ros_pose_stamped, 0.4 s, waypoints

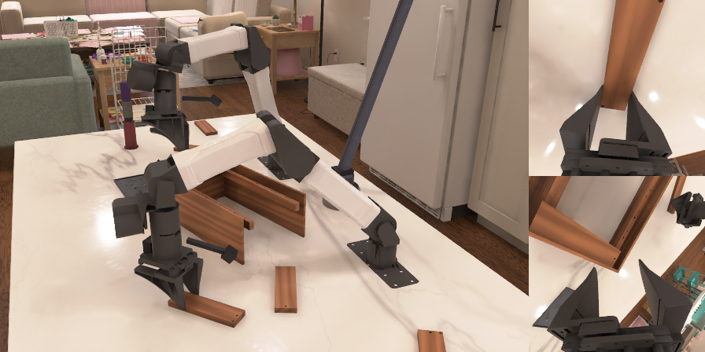R 398 -103 938, 15 50 -85, 33 79 52, 69. L 497 300 776, 0 0 -100, 75 66 0, 42. Camera 699 1231 1443, -33 -86 -40, -93 36 0
right_pose: {position: {x: 0.3980, y: -0.1031, z: 0.9380}, orientation: {x: 0.179, y: 0.946, z: 0.269, w: 0.026}}
right_gripper: {position: 0.0691}
left_pose: {position: {x: 0.4969, y: 0.2996, z: 0.7762}, orientation: {x: -0.412, y: -0.911, z: -0.001, w: 0.002}}
left_gripper: {position: 0.0424}

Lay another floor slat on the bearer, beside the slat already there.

right_pose: {position: {x: 0.4000, y: -0.1254, z: 0.9780}, orientation: {x: 0.384, y: 0.820, z: 0.416, w: -0.086}}
right_gripper: {position: 0.0671}
left_pose: {position: {x: 0.4970, y: 0.3000, z: 0.7754}, orientation: {x: -0.412, y: -0.911, z: -0.001, w: -0.001}}
left_gripper: {position: 0.0326}
